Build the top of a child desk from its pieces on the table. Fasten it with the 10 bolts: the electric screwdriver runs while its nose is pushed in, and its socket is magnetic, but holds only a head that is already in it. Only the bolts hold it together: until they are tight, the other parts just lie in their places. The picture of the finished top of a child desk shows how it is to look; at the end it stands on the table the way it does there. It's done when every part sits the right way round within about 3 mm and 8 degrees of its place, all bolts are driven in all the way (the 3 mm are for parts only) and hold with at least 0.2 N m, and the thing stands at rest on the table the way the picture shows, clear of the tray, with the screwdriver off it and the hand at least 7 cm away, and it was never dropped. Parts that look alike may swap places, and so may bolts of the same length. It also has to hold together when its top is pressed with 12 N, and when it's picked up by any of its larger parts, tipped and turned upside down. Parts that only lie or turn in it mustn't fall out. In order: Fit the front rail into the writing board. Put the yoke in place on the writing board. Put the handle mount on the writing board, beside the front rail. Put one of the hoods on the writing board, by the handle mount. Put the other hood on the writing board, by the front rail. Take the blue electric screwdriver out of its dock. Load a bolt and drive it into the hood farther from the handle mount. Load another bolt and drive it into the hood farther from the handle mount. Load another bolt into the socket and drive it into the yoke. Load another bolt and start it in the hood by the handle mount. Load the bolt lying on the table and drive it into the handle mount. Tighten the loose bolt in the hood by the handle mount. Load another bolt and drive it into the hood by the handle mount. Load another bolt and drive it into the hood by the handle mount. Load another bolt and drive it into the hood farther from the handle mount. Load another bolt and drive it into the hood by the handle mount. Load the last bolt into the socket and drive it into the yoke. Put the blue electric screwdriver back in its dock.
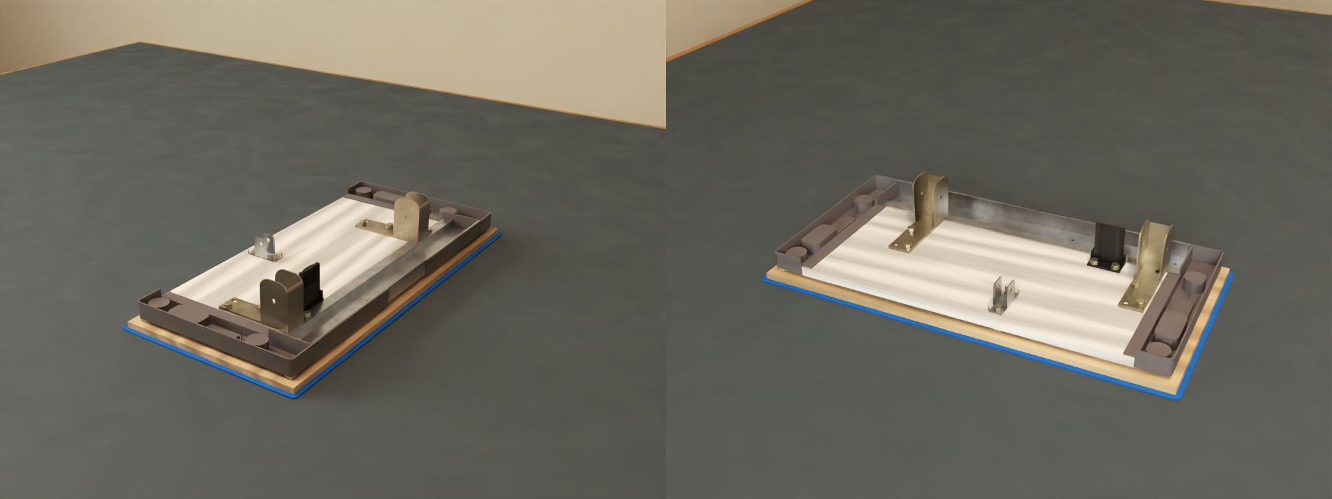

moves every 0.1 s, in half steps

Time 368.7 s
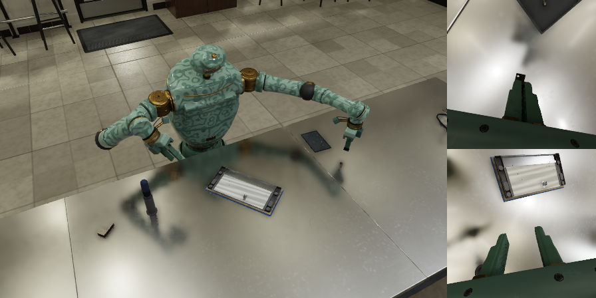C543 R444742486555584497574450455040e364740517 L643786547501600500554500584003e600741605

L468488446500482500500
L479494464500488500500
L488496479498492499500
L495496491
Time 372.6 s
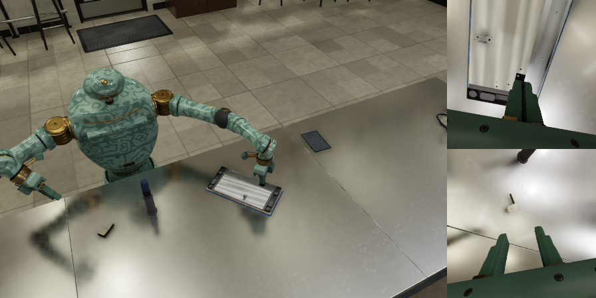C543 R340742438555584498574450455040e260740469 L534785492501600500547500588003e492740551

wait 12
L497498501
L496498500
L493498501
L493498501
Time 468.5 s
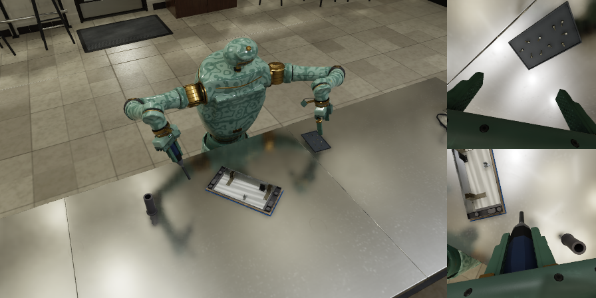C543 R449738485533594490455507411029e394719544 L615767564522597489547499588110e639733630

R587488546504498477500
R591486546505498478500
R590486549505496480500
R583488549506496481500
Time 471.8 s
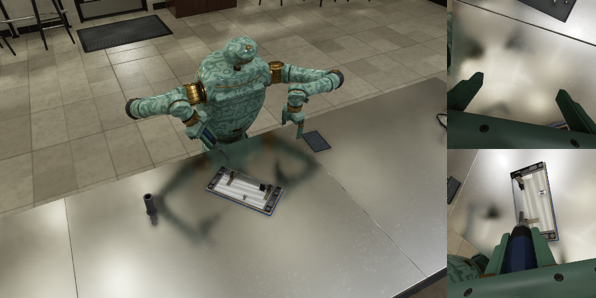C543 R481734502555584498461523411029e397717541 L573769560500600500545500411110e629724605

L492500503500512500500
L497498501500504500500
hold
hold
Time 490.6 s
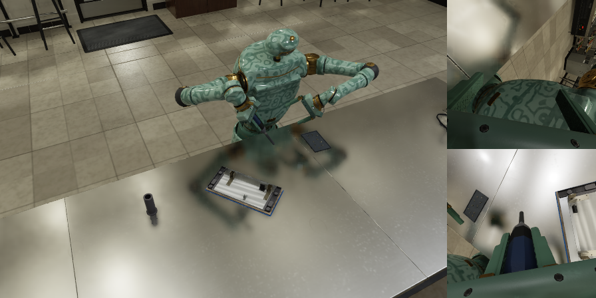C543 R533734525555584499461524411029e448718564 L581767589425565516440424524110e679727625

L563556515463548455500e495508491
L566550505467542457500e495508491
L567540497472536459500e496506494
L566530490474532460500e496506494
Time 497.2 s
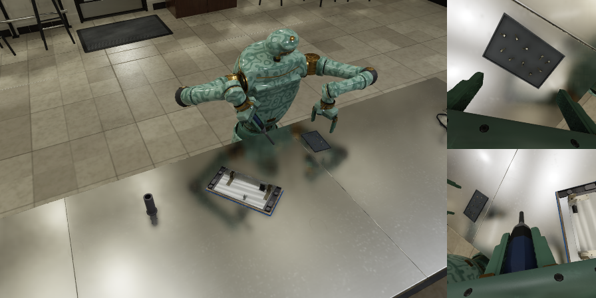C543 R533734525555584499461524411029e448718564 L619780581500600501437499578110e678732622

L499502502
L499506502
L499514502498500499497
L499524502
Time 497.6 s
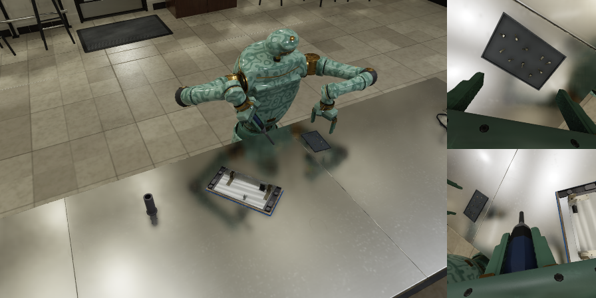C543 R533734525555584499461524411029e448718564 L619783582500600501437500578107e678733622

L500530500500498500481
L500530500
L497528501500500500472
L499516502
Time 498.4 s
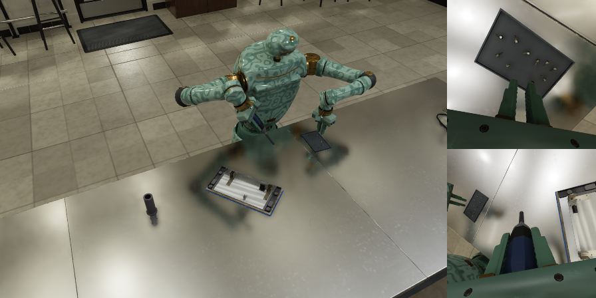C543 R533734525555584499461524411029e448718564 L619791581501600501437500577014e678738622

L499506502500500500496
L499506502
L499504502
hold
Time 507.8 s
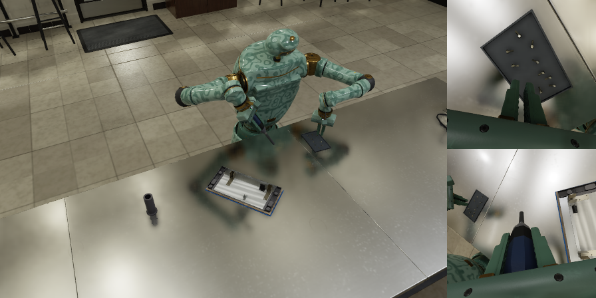C543 R533734525555584499461524411029e448718564 L618793580501600501408500539009e677741621

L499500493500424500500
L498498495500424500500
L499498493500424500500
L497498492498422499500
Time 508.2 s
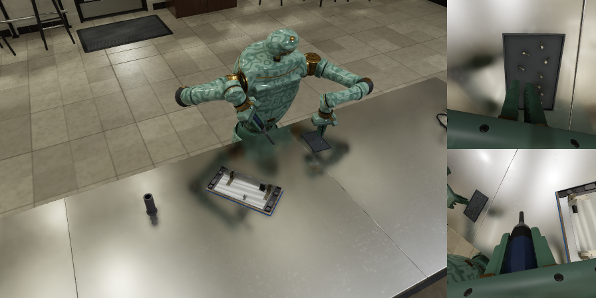C543 R533734525555584499461524411029e448718564 L618792578500600501402501481009e676746620

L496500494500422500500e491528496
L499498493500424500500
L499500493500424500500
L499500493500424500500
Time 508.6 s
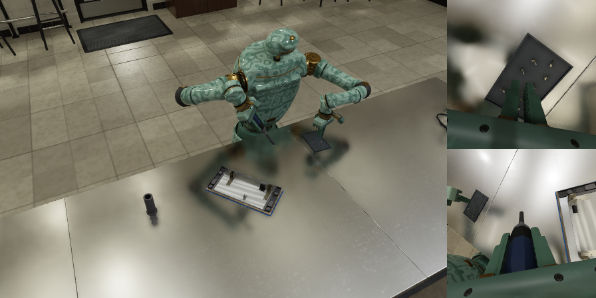C543 R533734526555584499461524411029e448718564 L617793576500600501429501430009e674751619

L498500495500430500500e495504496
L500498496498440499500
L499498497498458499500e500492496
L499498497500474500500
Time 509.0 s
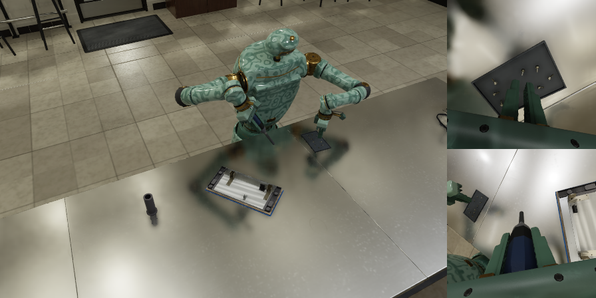C543 R533734526555584499461524411029e448718564 L617793575500600501462501408009e673751618

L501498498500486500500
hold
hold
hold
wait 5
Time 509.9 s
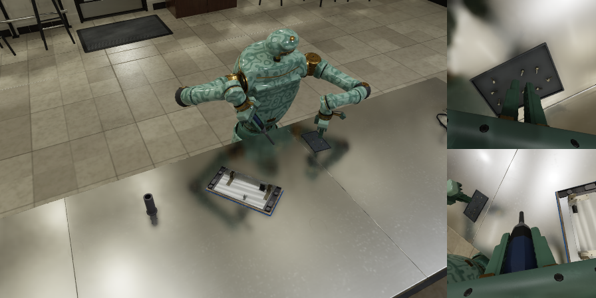C543 R533734525555584499461524411029e448718564 L617793575500600501465501406009e673751618

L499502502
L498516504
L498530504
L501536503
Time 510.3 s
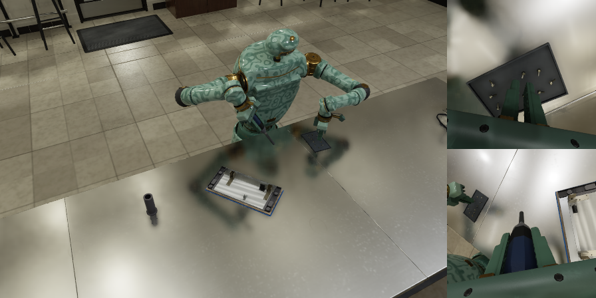C543 R533734525555584499461524411029e448718564 L617796575500600501465501406009e673753619

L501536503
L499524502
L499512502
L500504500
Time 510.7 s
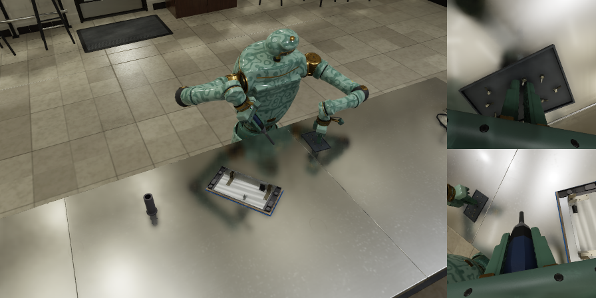C543 R533734525555584499461524411029e448718564 L617802576500600501465501406009e673757620

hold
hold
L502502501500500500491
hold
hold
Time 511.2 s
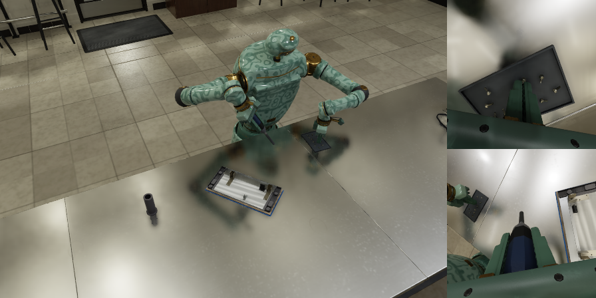C543 R533734526555584499461524411029e448718564 L617802575500600501465501406002e673757620

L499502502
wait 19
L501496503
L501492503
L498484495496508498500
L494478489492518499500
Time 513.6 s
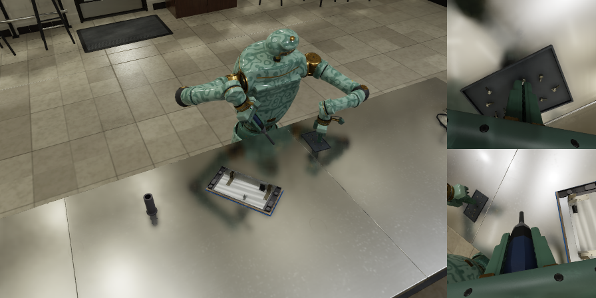C543 R533734525555584499461524411029e448718564 L617801575500600501465501406002e673755619

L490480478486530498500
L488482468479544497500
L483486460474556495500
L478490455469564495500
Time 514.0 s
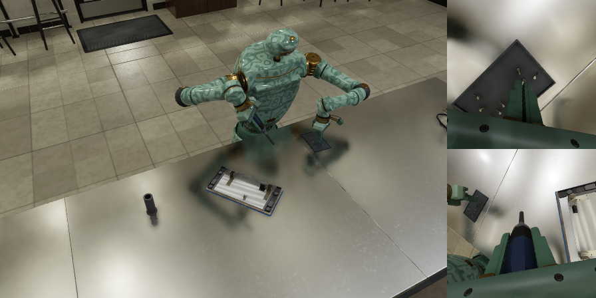C543 R533734525555584499461524411029e448718564 L615797569501599488440491420002e672752618

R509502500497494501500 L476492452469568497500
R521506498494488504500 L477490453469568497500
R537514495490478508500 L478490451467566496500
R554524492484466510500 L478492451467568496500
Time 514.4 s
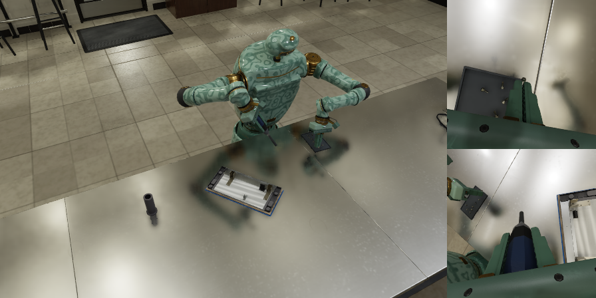C543 R537736525552585500470519407029e452717561 L609795557491593465407479470002e673753618

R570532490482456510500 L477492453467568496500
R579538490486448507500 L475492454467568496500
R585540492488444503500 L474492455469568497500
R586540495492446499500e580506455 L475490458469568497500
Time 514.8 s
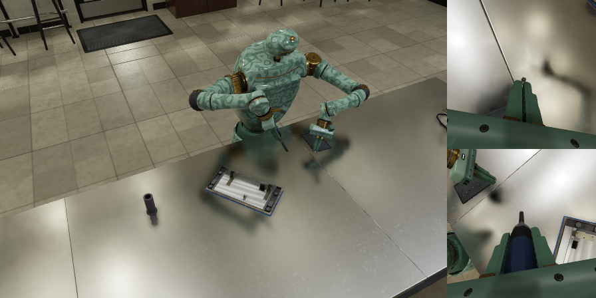C543 R552744523546589508500509400029e467715551 L605794548475585454403481518002e673756620

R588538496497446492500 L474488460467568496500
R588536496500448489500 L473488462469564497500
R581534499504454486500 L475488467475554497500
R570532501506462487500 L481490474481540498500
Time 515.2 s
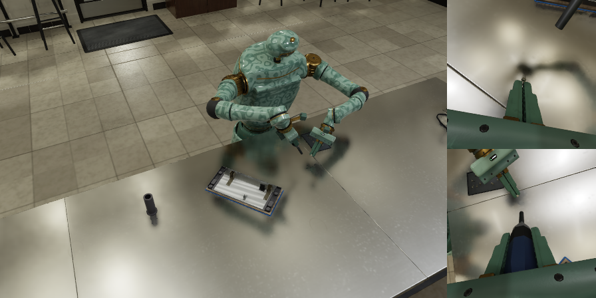C543 R571752522543586525540507409029e487720542 L599792539454576454424494565002e672758618

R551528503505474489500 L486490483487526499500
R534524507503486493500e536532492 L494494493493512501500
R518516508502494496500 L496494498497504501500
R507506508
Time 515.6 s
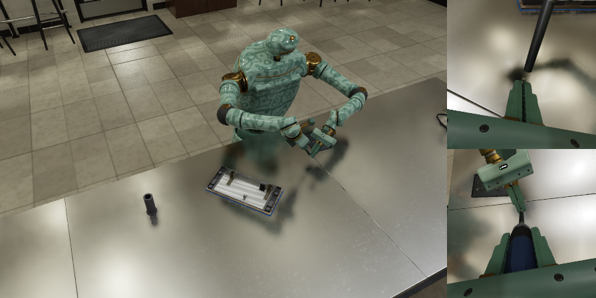C543 R582759523544582536556507417029e496726540 L597790535447572456436500577002e670757617

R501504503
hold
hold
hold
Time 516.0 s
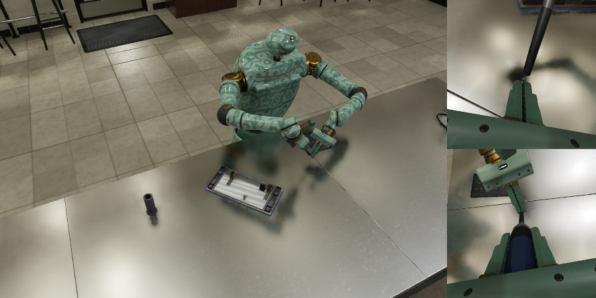C543 R582760523544582536556507417029e496727540 L597790535447572456436499577002e670757617

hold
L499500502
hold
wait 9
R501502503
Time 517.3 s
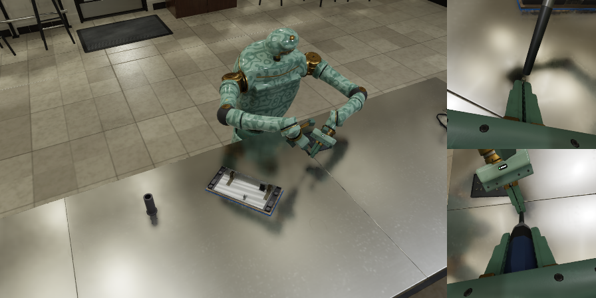C543 R582760523544582536556507417029e496727540 L597790535447572456436499577002e670757617

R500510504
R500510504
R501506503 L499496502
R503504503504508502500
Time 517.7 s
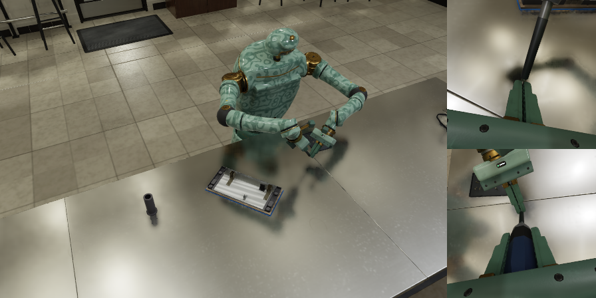C543 R582762523544582536555507417029e496728540 L597790535447572456436499577002e670757617

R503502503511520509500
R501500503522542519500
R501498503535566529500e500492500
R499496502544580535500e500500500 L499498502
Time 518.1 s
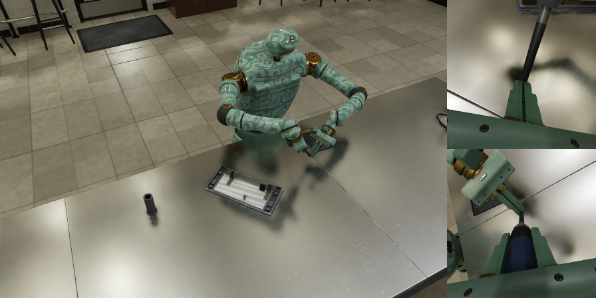C543 R583763523544582536517532407029e496727540 L597790535447572456436499577001e670757617

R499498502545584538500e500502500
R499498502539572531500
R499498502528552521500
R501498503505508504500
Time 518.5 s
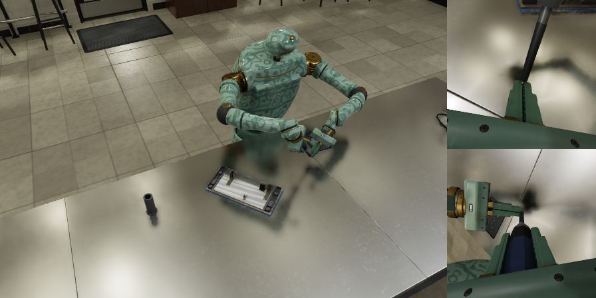C543 R583763523544582536468552421029e496726540 L597790535447572456436499577002e670757617

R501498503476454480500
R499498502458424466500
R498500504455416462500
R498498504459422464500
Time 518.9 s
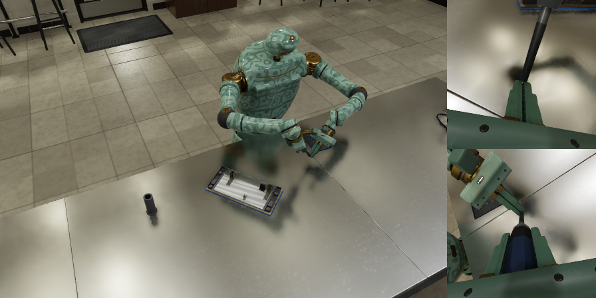C543 R583763524544582536519531407029e496731539 L597790535447573456436499577002e670757617

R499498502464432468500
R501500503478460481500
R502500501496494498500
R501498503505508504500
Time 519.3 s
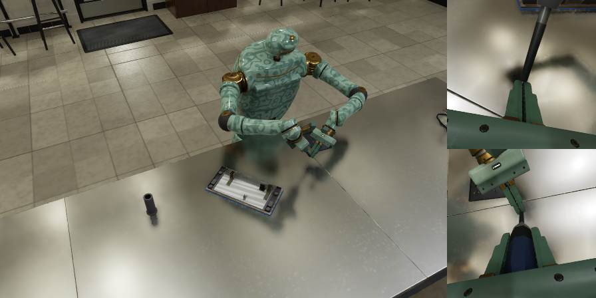C543 R583763524544582536549512414029e497735539 L597790535447573456436499577002e670757617

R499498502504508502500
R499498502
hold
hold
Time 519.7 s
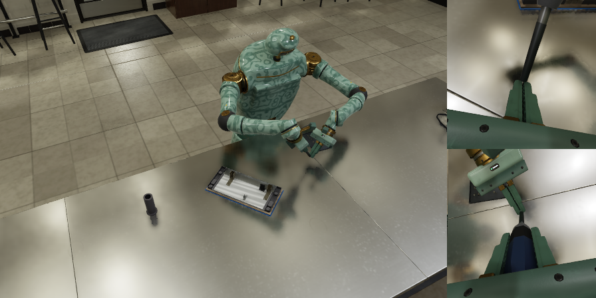C543 R583763524544582536547513413029e497734539 L597790535447573456436499577002e670757617

R501498503500500500500
hold
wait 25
L500498500500500500514
hold
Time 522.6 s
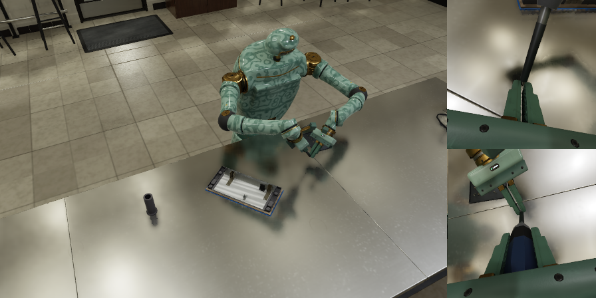C543 R583763524544582536547514413029e497734539 L597790535447573456436499577016e670757617

L499500502
hold
R498496499 L501498503
R496492498 L503494503
R493488497 L506490507500498500500
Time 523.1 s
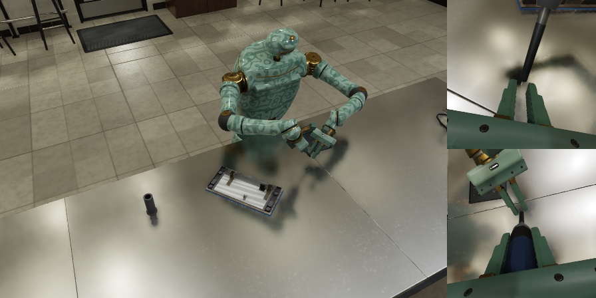C543 R583763523544582536547514413029e497734539 L597790535447573456436499577016e670757617

R485482493497500501500 L511486514502494501500
R474482489494500504500 L514486517505484502500
R455486484490500508500 L520490520514466504500
R435492479484500510500 L520496524522450505503
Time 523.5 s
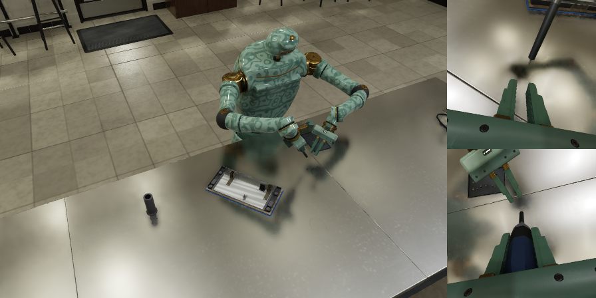C543 R577760521541585533546511412029e494732539 L600788539452574453426494567016e673755620

R418494478481498513500 L520502529527438508500
R405496477479498517500 L523506532529430509492
R404498474478500519500 L525506533531428509500
R402500474480500520500 L525506533532428508500
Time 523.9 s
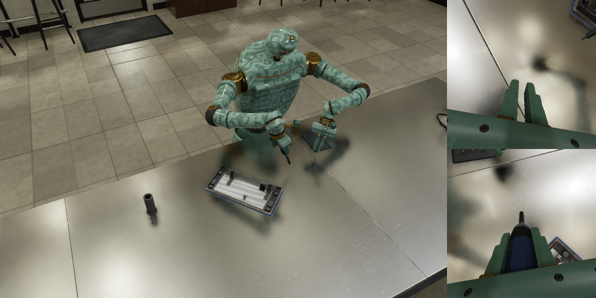C543 R558760515531593518546503411029e481729542 L606789545472582450404479519011e674754621

R401500471483500519500 L524508535532428508500
R399500470486502518500 L523506537532426508500
R399502472487502518500 L522506538532426508500
R400500475487502518500 L520508538532428508503
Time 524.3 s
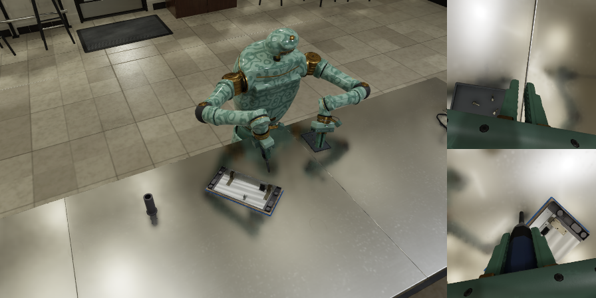C543 R536761509518598507545498411029e470728547 L611790553491591461411475461011e673751618

R401498475491502516500 L517508536532428508500
R399496476493502515500 L516506538533428508496
R400496475495502515500 L515506540533428508500
R407496478496500514500 L515504540531430509500
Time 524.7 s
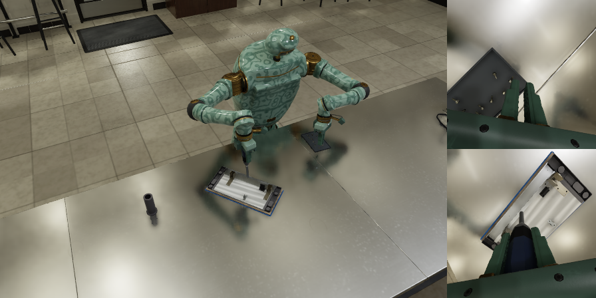C543 R514761503506600501544498410029e461727551 L615792561501598482447485416009e670750615

R418498483498500510500 L514502537527436508500
R433498488499502508500 L512502532524448506500
R456498491499502506500 L507502523518464504500
R476498496 L502500514510478502500
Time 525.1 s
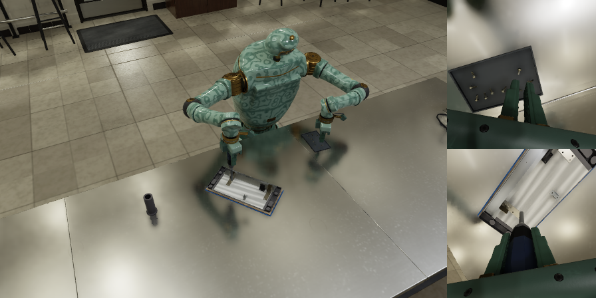C543 R500761500501600500543500410029e457728554 L617792567500600498482498402009e670751615

R489498500499500502500
L501498503
hold
hold
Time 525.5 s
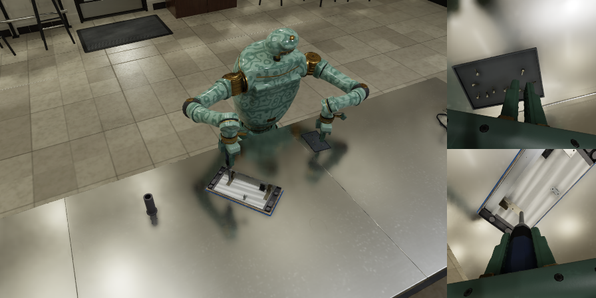C543 R498761499500600500543500410029e456728555 L617792568500600501489501401009e670751615

hold
hold
hold
hold
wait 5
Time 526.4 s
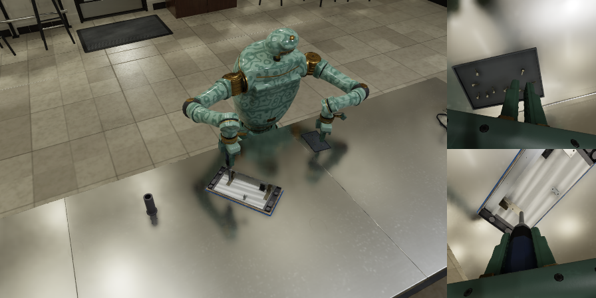C543 R498761499500600500543500410029e456728555 L617792568500600501489501401009e670751615

hold
hold
hold
hold
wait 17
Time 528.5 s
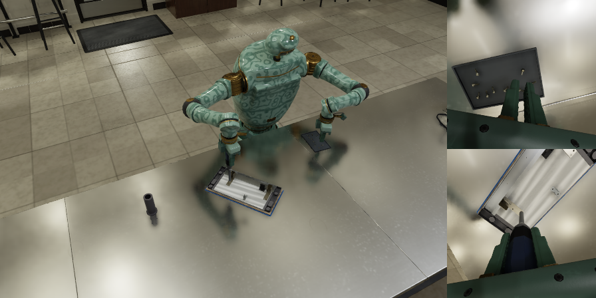C543 R498761499500600500543500410029e456728555 L617792568500600501489501401009e670751615

hold
hold
hold
hold
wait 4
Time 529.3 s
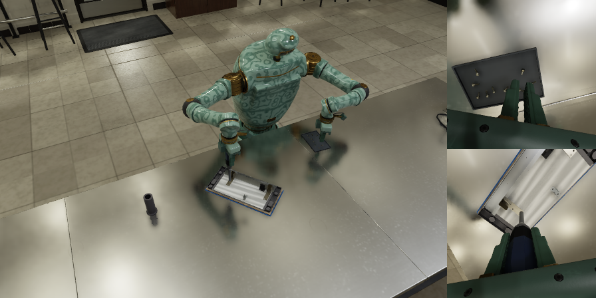C543 R498761499500600500543500410029e456728555 L617792568500600501489501401009e670751615

hold
hold
hold
hold
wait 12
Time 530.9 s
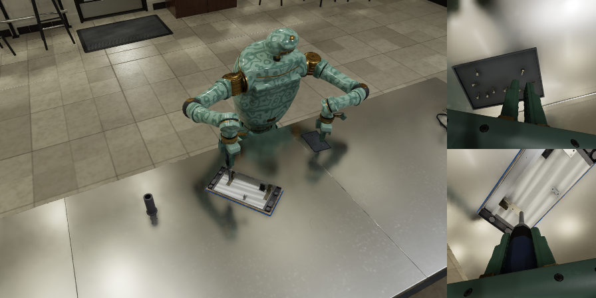C543 R498761499500600500543500410029e456728555 L617792568500600501489501401009e670751615

hold
hold
hold
hold
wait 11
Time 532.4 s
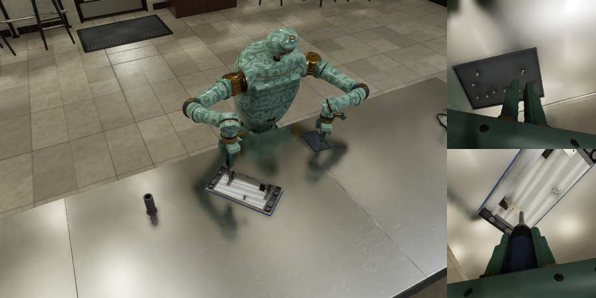C543 R498761499500600500543500410029e456728555 L617792568500600501489501401009e670751615

hold
hold
hold
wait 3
R499498502 L499504502
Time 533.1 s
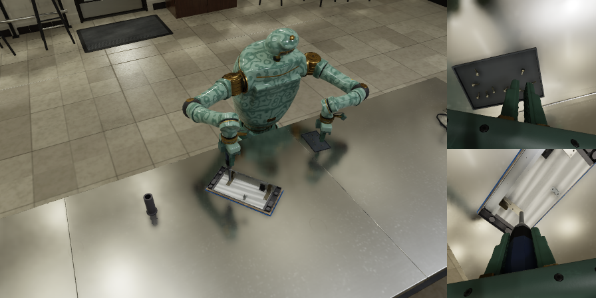C543 R498761499500600500543500410029e456728555 L617792568500600500489500401009e670751615

R497504501 L501516503
R495510502 L501528503
R495514502 L500538500
R497514503 L499536502500502500500
